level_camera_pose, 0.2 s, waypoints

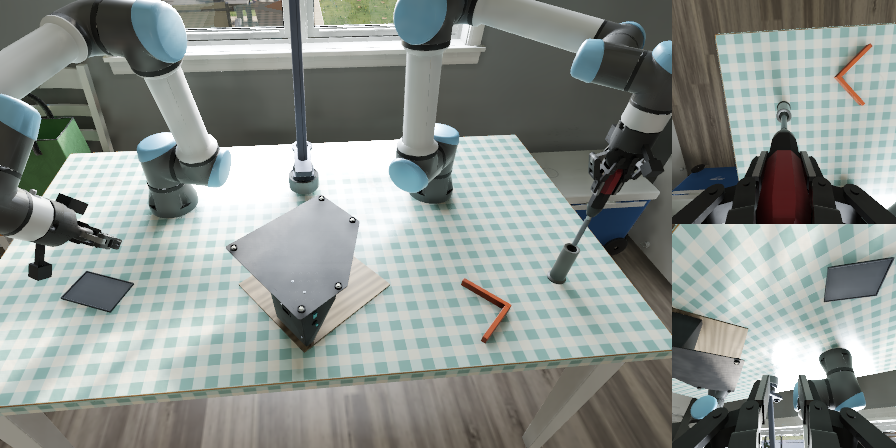R -451 586 597, 23 82 52, -91 0 41, 29. L 604 563 754, -1 100 0, -100 -1 -4, 33. Camera 1638, 1 67 74, 100 -1 0
R387647399523582552409500541029 L651641439499600500400499496033

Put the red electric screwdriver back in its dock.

R387646399 L651648438500600500400500496000
